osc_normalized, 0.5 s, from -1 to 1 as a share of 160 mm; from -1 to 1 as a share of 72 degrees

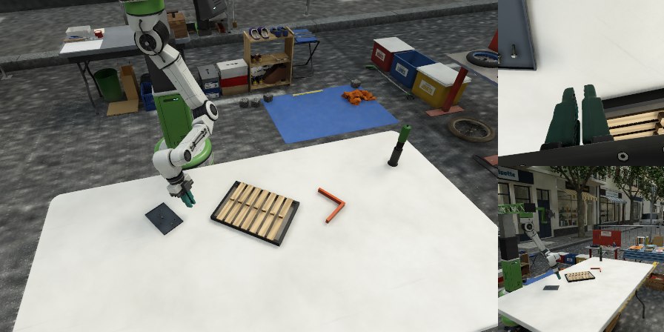R 748 21 67, 23 25 -94, -73 69 0, 10. Base. Camera 1609 83 1032, -71 16 -68, 24 97 -3

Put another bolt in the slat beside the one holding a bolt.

[0.221, -0.485, -0.080, 0.123, -0.206, -0.372, 0.78, 0.000, 0.000, 0.000]
